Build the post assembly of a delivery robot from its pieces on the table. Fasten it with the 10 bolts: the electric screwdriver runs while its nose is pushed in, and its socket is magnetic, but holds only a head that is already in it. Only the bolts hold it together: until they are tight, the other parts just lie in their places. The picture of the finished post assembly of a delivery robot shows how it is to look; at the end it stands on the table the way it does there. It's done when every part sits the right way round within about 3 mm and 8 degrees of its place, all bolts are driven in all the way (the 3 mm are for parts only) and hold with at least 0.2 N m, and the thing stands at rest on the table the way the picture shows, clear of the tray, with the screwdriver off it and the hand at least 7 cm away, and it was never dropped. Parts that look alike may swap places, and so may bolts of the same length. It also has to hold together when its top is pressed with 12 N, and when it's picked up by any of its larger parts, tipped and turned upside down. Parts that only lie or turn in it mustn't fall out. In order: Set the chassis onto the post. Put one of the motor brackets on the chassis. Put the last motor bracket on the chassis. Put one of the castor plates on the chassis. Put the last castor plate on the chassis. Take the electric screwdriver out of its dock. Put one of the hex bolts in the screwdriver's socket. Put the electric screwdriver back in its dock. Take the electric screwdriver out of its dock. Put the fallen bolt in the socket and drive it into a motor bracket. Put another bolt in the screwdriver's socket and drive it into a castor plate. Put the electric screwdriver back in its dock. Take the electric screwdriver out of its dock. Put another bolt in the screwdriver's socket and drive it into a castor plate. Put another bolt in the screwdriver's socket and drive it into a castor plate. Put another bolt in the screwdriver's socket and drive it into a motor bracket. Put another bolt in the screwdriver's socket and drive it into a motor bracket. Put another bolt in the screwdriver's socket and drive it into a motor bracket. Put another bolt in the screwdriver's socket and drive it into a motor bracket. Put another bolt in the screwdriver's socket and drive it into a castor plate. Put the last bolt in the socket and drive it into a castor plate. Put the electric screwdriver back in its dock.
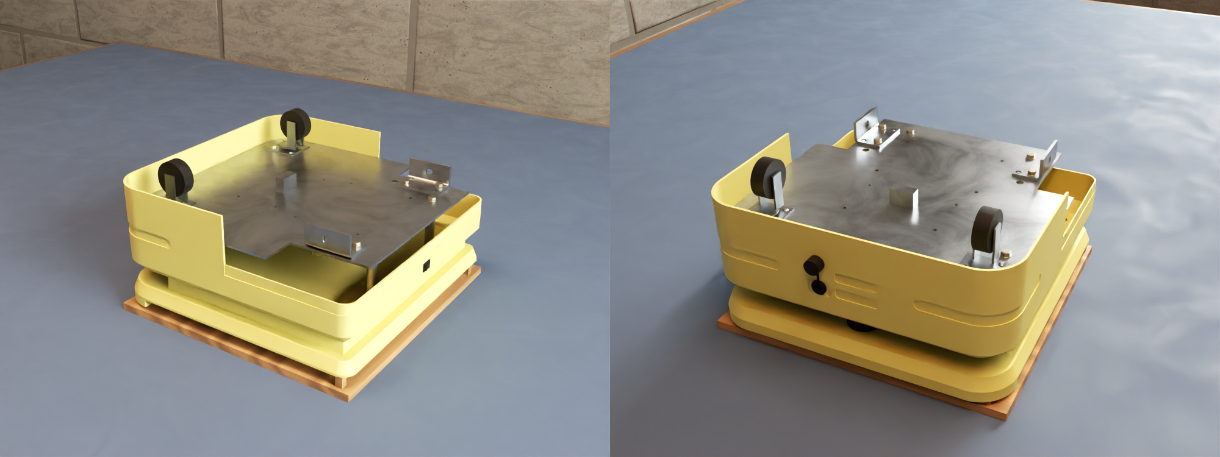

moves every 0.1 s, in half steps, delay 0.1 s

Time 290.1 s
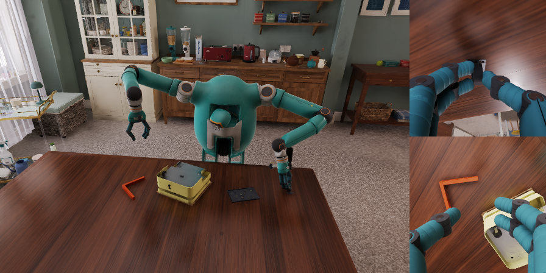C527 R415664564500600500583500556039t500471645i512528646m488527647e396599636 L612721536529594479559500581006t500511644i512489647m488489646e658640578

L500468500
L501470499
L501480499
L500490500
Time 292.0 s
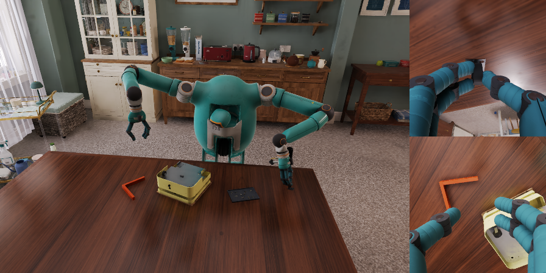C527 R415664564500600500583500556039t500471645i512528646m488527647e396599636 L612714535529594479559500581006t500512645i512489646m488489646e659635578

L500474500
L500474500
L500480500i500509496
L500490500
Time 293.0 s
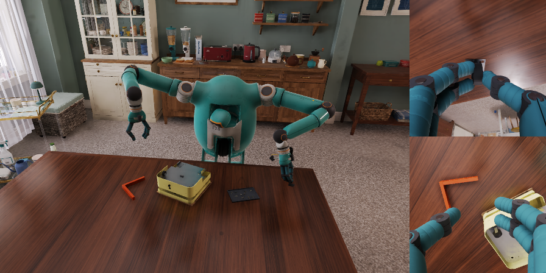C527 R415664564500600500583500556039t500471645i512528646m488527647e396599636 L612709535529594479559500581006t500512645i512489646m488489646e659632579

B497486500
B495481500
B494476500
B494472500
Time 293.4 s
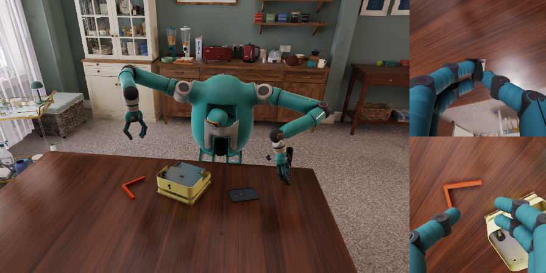C527 R410664566500600500583500556039t500471645i512528646m488527647e391599638 L606709537529594479559500581006t500512645i512489646m488489646e654632581

B493469500
B492467500
Lm500508497 B492466500
B492464500
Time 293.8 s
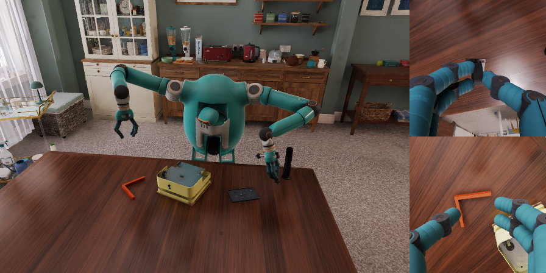C527 R397664570500600500583500556039t500471645i512528646m488527647e378599643 L593709542529594479559500581006t500512645i512489646m488489646e641632585

B492464500
B492465500
B492467500
B493469500
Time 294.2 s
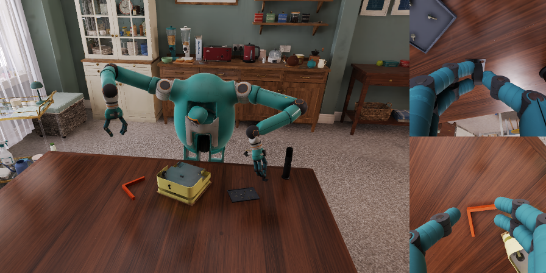C527 R381664576500600500583500556039t500471645i512528646m488527647e362599648 L578709547529593479559500581006t500512645i512489646m488489646e625632590

B494472500
B494476500
B495480500
B497485500
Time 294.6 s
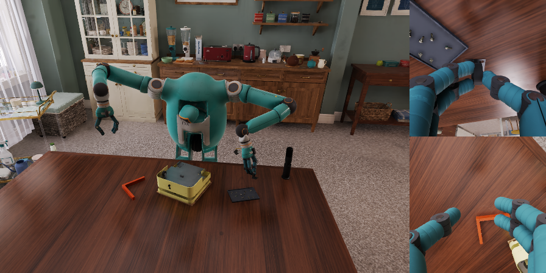C527 R369664580500600500583500556039t500471645i512528646m488527647e350599652 L565709551529593479559500581006t500512645i512489646m488489646e613632594

B498490500
hold
hold
hold
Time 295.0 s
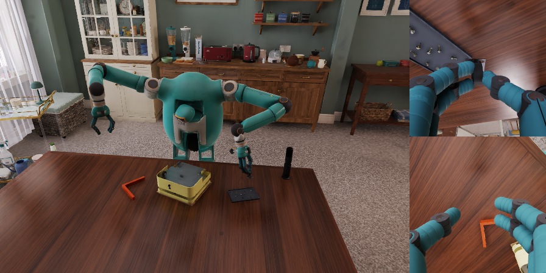C527 R364664581500600500583500556039t500471645i512528646m488527647e346599653 L561709553529593479559500581006t500512645i512489646m488489646e609632596

hold
hold
hold
hold
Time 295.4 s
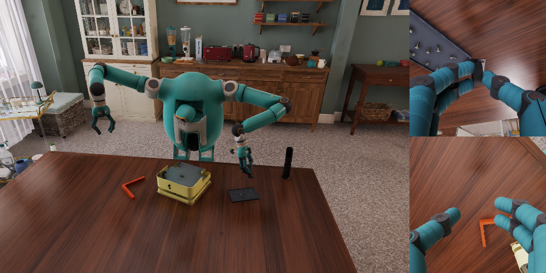C527 R365664581500600500583500556039t500471645i512528646m488527647e346599653 L561709553529594479559500581006t500512645i512489646m488489646e609632596

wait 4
E505500
E526501
E558503
E590505
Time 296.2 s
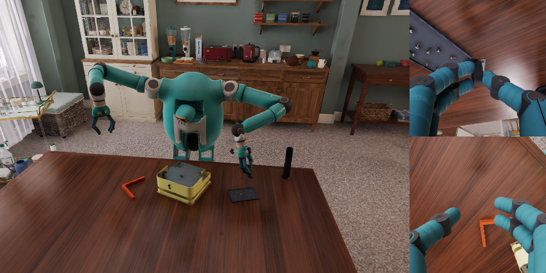C527 R365664581500600500583500556039t500471645i512528646m488527647e346599653 L561709553529594479559500581006t500512645i512489646m488489646e609632596

E610506
E612506
E596505
E563504
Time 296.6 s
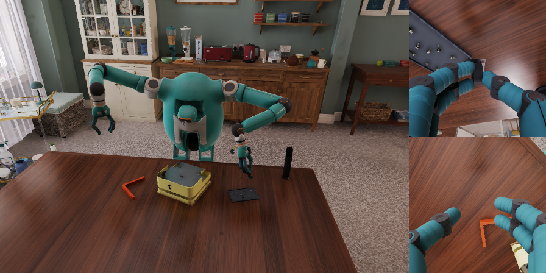C527 R365664581500600500583500556039t500471645i512528646m488527647e346599653 L561709553529594479559500581006t500512645i512489646m488489646e609632596

hold
hold
hold
hold
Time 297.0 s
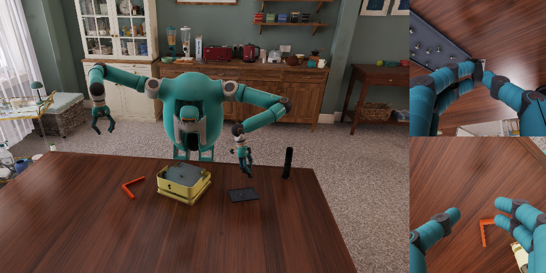C527 R364664581500600500583500556039t500471645i512528646m488527647e346599653 L561709553529594479559500581006t500512645i512489646m488489646e609632596

Lt500491497
hold
hold
Lt500490496
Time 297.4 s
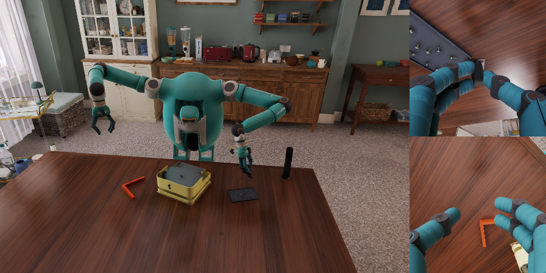C527 R364664581500600500583500556039t500471645i512528646m488527647e346599653 L561709553529594479559500581006t500512645i512489646m488489646e609632596

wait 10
L500498500500498500500
L494490498498490504500
L486480495497480508500
L479466491495464514500
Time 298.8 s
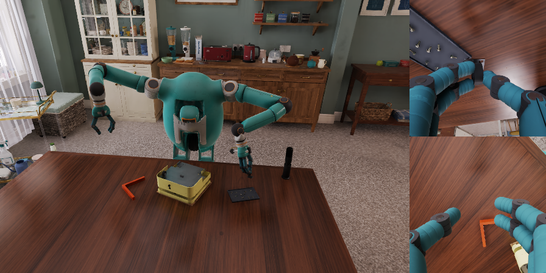C527 R365664581500600500583500556039t500471645i512528646m488527647e346599653 L561708552528594480556501583006t500512645i512489646m488489646e609632596

L473454488493450518500
L469450488493444520500
L467452488493442520500
L469458488493442518500
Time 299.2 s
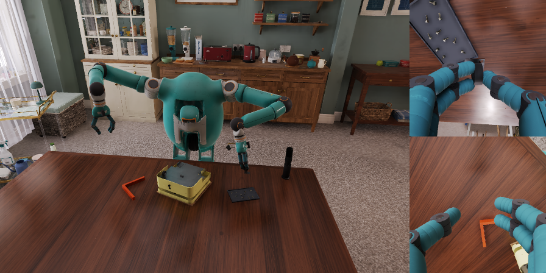C527 R364664581500600500583500556039t500471645i512528646m488527647e346599653 L555699550522596484524511597006t500512645i512489646m488489646e607630594

L467462486493442518500
L467468484495440518500
L467474484497440516500
L467480484497440514500
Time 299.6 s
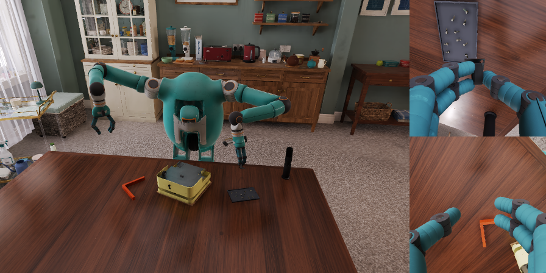C527 R364664581500600500583500556039t500471645i512528646m488527647e346599653 L547690547514598488477515596006t500512645i512489646m488489646e605630590

L467486484497438514500
L465490484497438512500
L465492486499438510500
L465498486499438510500
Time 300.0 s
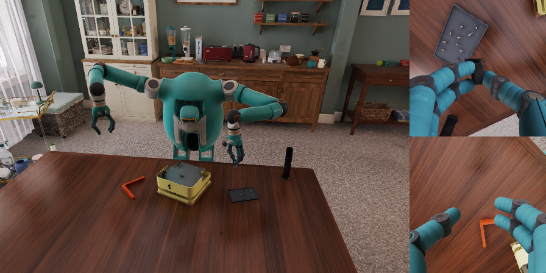C527 R365664581500600500583500556039t500471645i512528646m488527647e346599653 L540687544509599491435512575006t500512645i512489646m488489646e600632585

L465502484499438510500
L465500484499440508500
L465498486499438508500
L465500486496438506500
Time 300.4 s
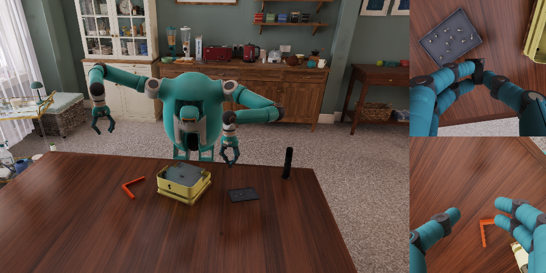C527 R365664581500600500583500556039t500471645i512528646m488527647e346599653 L532686541505600494407507537006t500512645i512489646m488489646e594636580

L465500486496438504500
L465500486498438506500
L463500488498438506500
L465500488498438504500
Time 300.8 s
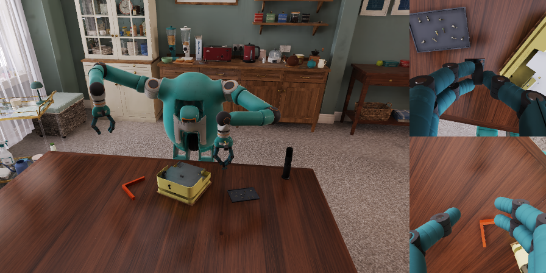C527 R364664581500600500583500556039t500471645i512528646m488527647e346599653 L524686538503600495401503490006t500512645i512489646m488489646e588639575

L465498486496438504500
L465500484496438504500e469502482
L465502486496438504500e473486480
L463500486496436504500
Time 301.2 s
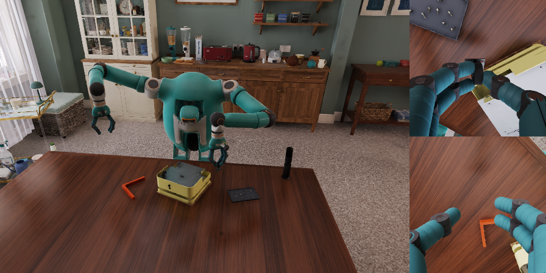C527 R365664581500600500583500556039t500471645i512528646m488527647e346599653 L516686535502600494416499446006t500512645i512489646m488489646e581640571

L465500486494438504500
L465500486494438506500
L465502486494438506500i500508497
L465500488494438506500
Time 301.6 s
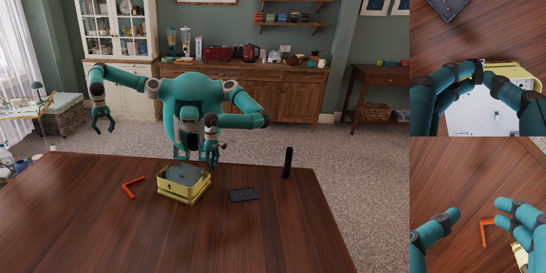C527 R364664581500600500583500556039t500471645i512528646m488527647e346599653 L508687531502600492451494413006t500512645i512489646m488489646e574640567

L465500486492438507500t500489495
L465502488492438507500
L465502488493438509500
L465502486493440511500
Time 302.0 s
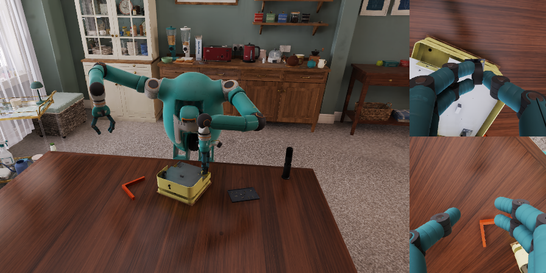C527 R364664581500600500583500556039t500471645i512528646m488527647e346599653 L501687529502599488496488401006t500512645i512489646m488489646e567643565

L465504486493440511500
L465504486493438512500t500490496
L465502486491438513500
L465502486491440515500
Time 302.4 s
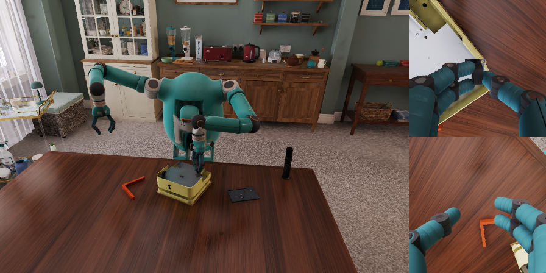C527 R364664581500600500583500556039t500471645i512528646m488527647e346599653 L493687525500599483543485411006t500512645i512489646m488489646e560646563

L465502486491440515500
L467510488493442514500
L471520490493448514500
L482532495495466510500
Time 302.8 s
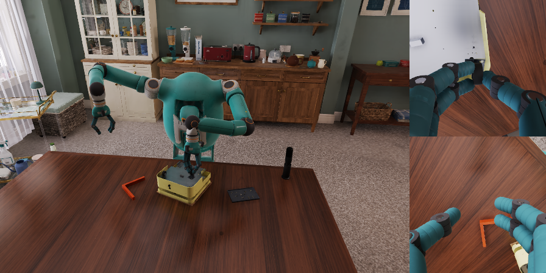C527 R364664581500600500583500556039t500471645i512528646m488527647e346599653 L485688522499597477579487440006t500512645i512489646m488489646e553649563

L494538500
L500532502
L500520500500500500500
hold
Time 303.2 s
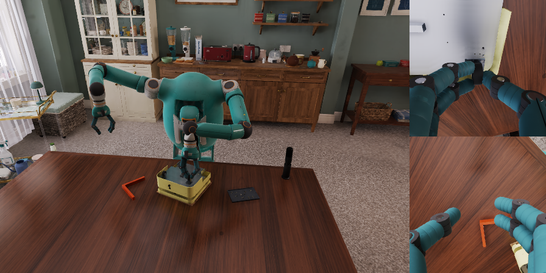C527 R365664581500600500583500556039t500471645i512528646m488527647e346599653 L483696522498597475588490453006t500512645i512489646m488489646e551654564

L500504500
hold
L500500500
hold
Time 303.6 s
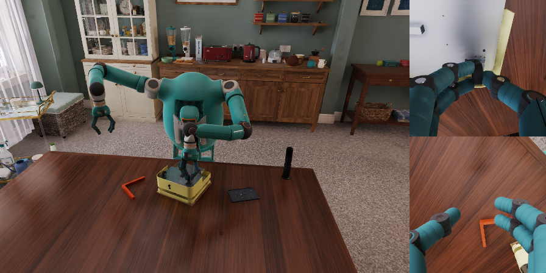C527 R364664581500600500583500556039t500471645i512528646m488527647e346599653 L483697522498597475588490453006t500512645i512489646m488489646e551655565

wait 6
L500502498500498500500
L502504496
L504508494498498498500
L504512494498498496500
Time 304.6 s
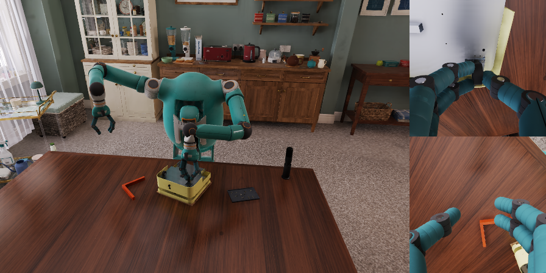C527 R364664581500600500583500556039t500471645i512528646m488527647e346599653 L483697521499597475588489454006t500512645i512489646m488489646e551655565

L502510496
L500506496
L500504498
hold
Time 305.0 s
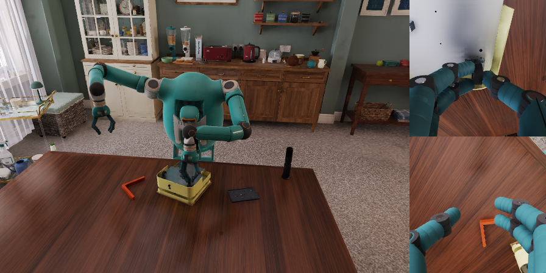C527 R364664581500600500583500556039t500471645i512528646m488527647e346599653 L483699520500597474588488455006t500512645i512489646m488489646e551655565

hold
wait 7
L500500500498500498500
L502502500
L500502500
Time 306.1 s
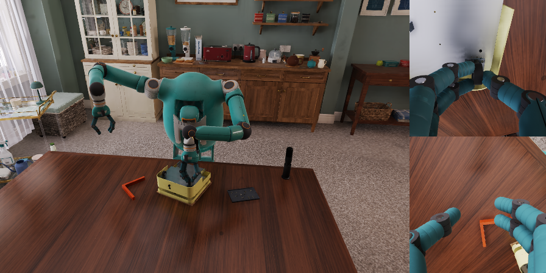C527 R364664581500600500583500556039t500471645i512528646m488527647e346599653 L483700520501596473588487455006t500512645i512489646m488489646e550655565

L500504500
L498506500
L500506502
L500504502
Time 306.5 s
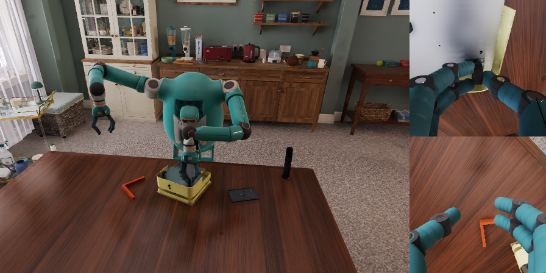C527 R365664581500600500583500556039t500471645i512528646m488527647e346599653 L483700520501596473588486455006t500512645i512489646m488489646e550656565

hold
L500502500
hold
hold
hold
Lm500507497
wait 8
Lt500489495
hold
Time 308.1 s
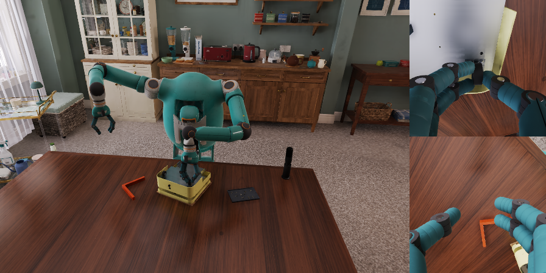C527 R364664581500600500583500556039t500471645i512528646m488527647e346599653 L483701520501596473588486455006t500512645i512489646m488489646e551656565

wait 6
Lt500492497i500507498m500506498
Lt500497499i500502499m500502499
Lt500501500i500499500m500499500
Lt500502500i500498500m500498500
Lt500503500i500497500m500497500
Lt500504500i500496500m500496500
hold
Lt500503500i500497500m500497500
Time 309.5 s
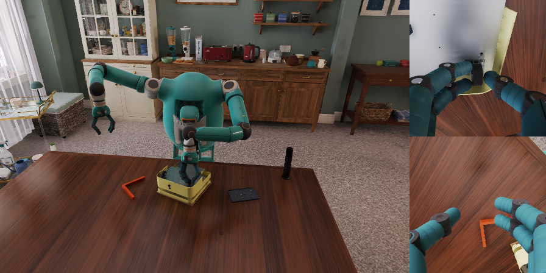C527 R364664581500600500583500556039t500471645i512528646m488527647e346599653 L483701520501596473588486455014t500516645i512485646m488485646e551656565

hold
hold
Lt500501500m500499500
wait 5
L500498500
L500492500t500501500i500499500m500499500
L500480500t500510500i500490500m500490500
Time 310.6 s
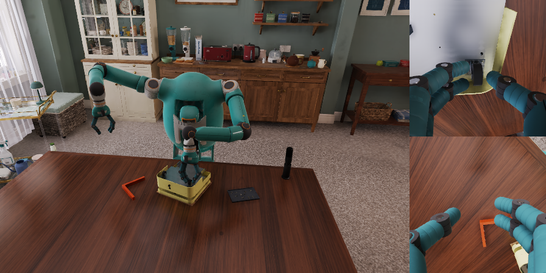C527 R364664581500600500583500556039t500471645i512528646m488527647e346599653 L483701520501596473588487455019t500519645i512482646m488482646e551656565

L500466502i500490500
L500450504
L500436502
L500440500e503450486
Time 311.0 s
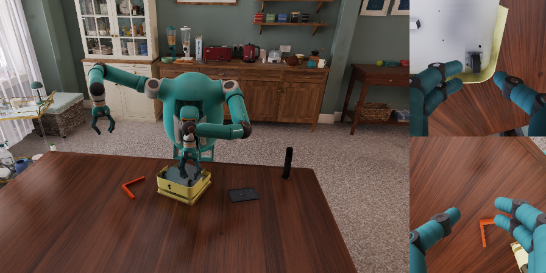C527 R365664581500600500583500556039t500471645i512528646m488527647e346599653 L483693521501596473588487455037t500528645i512474647m488474646e551653564

L502458500
L502478500
L500494500
hold
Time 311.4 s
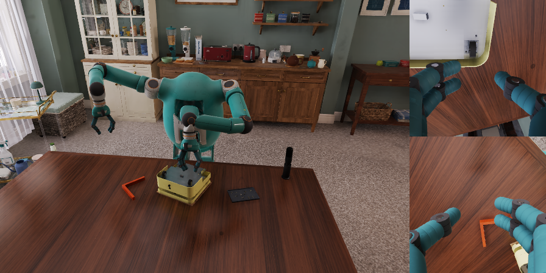C527 R364664581500600500583500556039t500471645i512528646m488527647e346599653 L484684521501596473588487455039t500529645i512472647m488472646e551645562

hold
hold
hold
hold
L500500500
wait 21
B500501500
B499504500
B498508500
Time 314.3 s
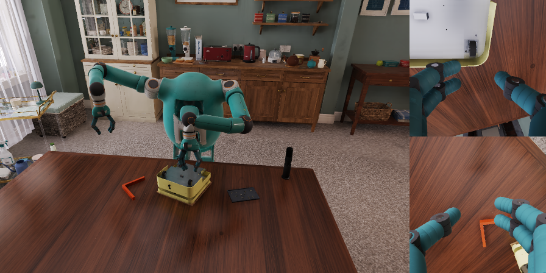C527 R365664581500600500583500556039t500471645i512528646m488527647e346599653 L483684521501596473588486455039t500529645i512472647m488472646e551645562

B497511500
B497513500
B496516500
B495519500
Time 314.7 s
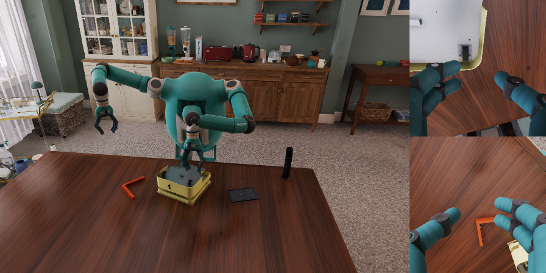C527 R369664582500600500583500556039t500471645i512528646m488527647e350599654 L488684521501596473588487455039t500529645i512472647m488472646e555645562

B494522500
B494525500
B493527500
B493528500
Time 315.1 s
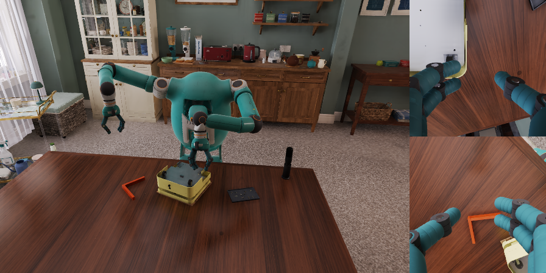C527 R379664584500600500583500556039t500471645i512528646m488527647e360599656 L498683523501596473588486455039t500529645i512472647m488472646e565645564

B493530500
B492533500
B491534500
B491535500
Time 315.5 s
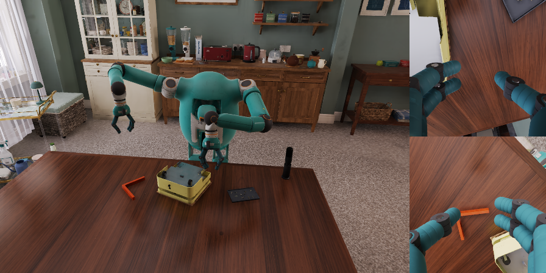C527 R392664585500600500583500556039t500471645i512528646m488527647e374599657 L511684525501596473588486455039t500529645i512472647m488472646e579645566

B491537500
B490538500
B490538500
B490539500
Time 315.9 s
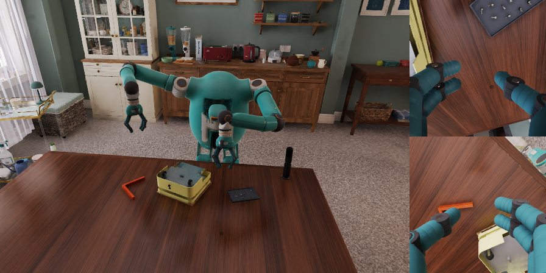C527 R411664588500600500583500556039t500471645i512528646m488527647e395599661 L530684528501596473588487455039t500529645i512472647m488472646e600645569

B490539500
B491538500
B491538500
B490538500
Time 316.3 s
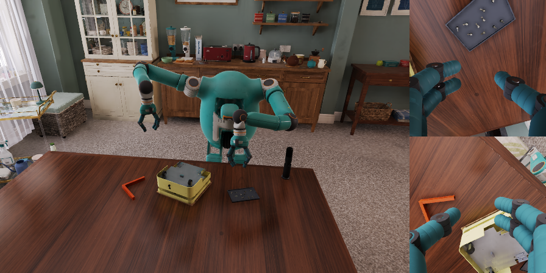C527 R427664591500600500583500556039t500471645i512528646m488527647e408599662 L546684530501596473588487455039t500529645i512472647m488472646e613645571

B490537500
B491536500
B492534500
B492533500
